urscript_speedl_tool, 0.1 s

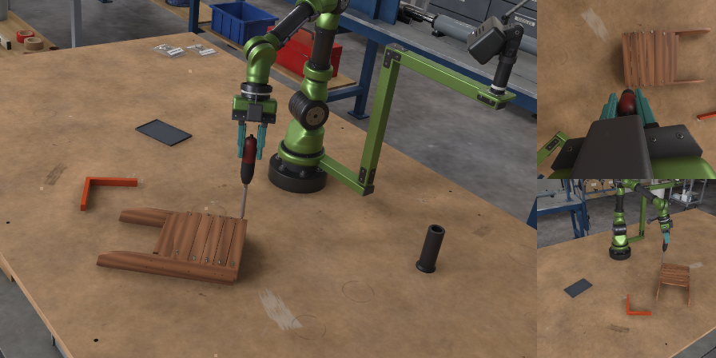R 38 694 1284, 0 96 -27, -100 0 -3, 31. Camera 1696, 6 51 86, 99 -11 0

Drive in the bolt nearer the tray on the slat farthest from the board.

speedl(in_tool([-0.001, 0.000, 0.008, 0.00, 0.00, 0.00]), a=5)
rq_move(255)
